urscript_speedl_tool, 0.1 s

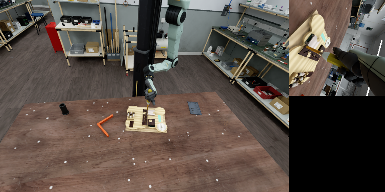R 53 663 653, -58 40 -71, 80 9 -60, 0, tips 80 115 95, 28 41 86, 7 39 69, -16 37 60. Base. Camera 1592, 6 68 73, 100 -9 0

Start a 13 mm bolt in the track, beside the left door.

speedl(in_tool([-0.001, -0.008, 0.005, 0.00, 0.00, 0.00]), a=5)
rq_move(255)
set_thumb([0.000, 0.000, 0.000])
set_index([0.000, 0.000, 0.000])
set_middle([0.000, 0.000, 0.000])
set_ring([0.000, 0.000, 0.000])
set_base([0.000, 0.000, 0.00])
